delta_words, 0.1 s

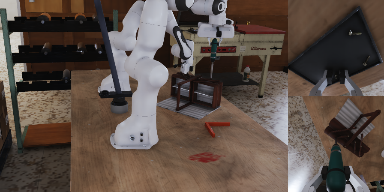R 410 297 1716, 0 100 0, -100 0 4, 30. L 348 658 2293, 0 100 0, 42 0 91, 14. Camera 674, 1 34 94, 100 -3 0

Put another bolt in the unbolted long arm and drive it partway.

R down 3 close 30 L close 14
